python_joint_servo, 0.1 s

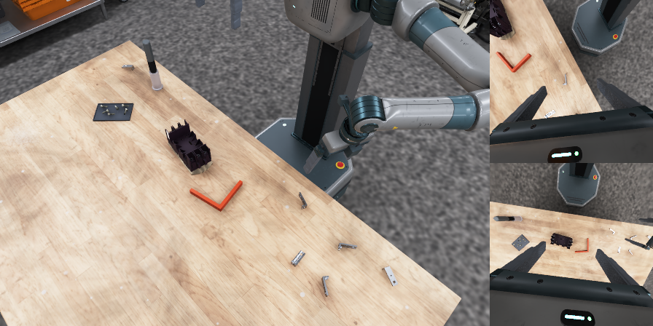R joints 109 13 -68 91 -69 115 -94, 522 -8 556, 0 0 -100, 0 100 0, 128. L joints 77 77 -80 121 97 -81 112, 460 381 224, -3 -23 -97, -94 35 -5, 128. Torso joints 757. Base. Camera 1073 666 1083, -41 -42 -81, -72 69 0
right.servo_j([1.906, 0.228, -1.180, 1.583, -1.204, 2.010, -1.638])
right.gripper.move(0.128)
left.servo_j([1.341, 1.338, -1.404, 2.107, 1.686, -1.408, 1.957])
left.gripper.move(0.128)
torso.move(0.757)
base.move(0.000, 0.000, 0.000)

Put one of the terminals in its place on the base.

right.servo_j([1.902, 0.229, -1.179, 1.588, -1.206, 2.009, -1.636])
left.servo_j([1.431, 1.260, -1.507, 2.110, 1.627, -1.428, 2.079])
torso.move(0.759)
